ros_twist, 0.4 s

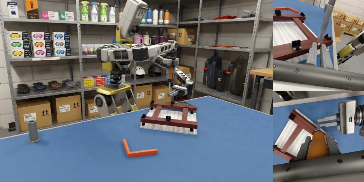R 392 63 237, 0 0 -100, 26 97 0, 35. L 393 75 102, -26 -94 -22, -97 26 1, 9. Base. Camera 1036 -1170 507, -58 77 -26, 80 60 1

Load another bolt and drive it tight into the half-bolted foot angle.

right_twist: {linear: {x: 0.000, y: 0.001, z: 0.033}, angular: {x: 0.00, y: 0.00, z: 0.00}}
right_gripper: {position: 0.000}
left_twist: {linear: {x: 0.000, y: 0.000, z: 0.000}, angular: {x: 0.00, y: 0.00, z: 0.00}}
left_gripper: {position: 0.010}
cmd_vel: {linear: {x: 0.000, y: 0.000}, angular: {z: 0.000}}
